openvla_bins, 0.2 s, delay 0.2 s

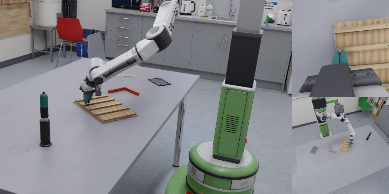R -307 17 1760, -32 72 62, 75 -21 63, 6. Base. Camera 682, 7 -94 -34

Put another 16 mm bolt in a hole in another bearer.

128 130 129 128 128 128 11 128 128 128
